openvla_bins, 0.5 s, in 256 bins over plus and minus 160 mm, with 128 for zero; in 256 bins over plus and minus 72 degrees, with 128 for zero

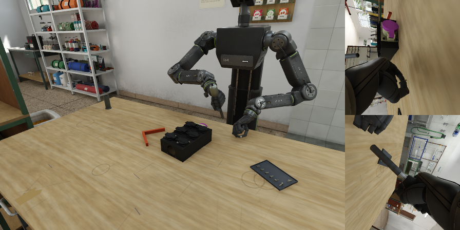R 187 -24 909, -38 79 -47, 88 17 -44, 0, tips 30 55 85, 16 29 61, 5 26 63, -7 23 60, -18 23 59. L 345 117 1028, 1 97 -26, 100 -2 -2, 0, tips 15 -34 90, 16 -46 91, 6 -37 57, -8 -35 50, -18 -34 45. Base. Camera 577, -5 -91 -42

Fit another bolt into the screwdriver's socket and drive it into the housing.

150 150 149 133 125 120 0 128 127 129 128 128 128 128 128 128 128 128 128 128 128 128 113 113 165 109 162 149 0 128 128 128 128 128 128 128 128 128 128 128 128 128 128 128 128 128 128
